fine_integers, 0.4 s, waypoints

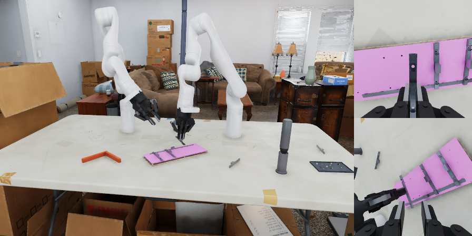R 423 -78 194, 0 62 -79, 0 -79 -62, 24. L 384 48 104, 0 -12 -99, 52 -85 10, 7. Camera 1583 190 542, -95 -13 -28, -13 99 0
42271,-7755,19431,-24762,13,-12,2399,38445,4842,10435,29195,8109,-461,650

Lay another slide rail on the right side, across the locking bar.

42249,-7766,19420,-24768,19,-21,2399,37577,5489,5675,29778,9850,92,0
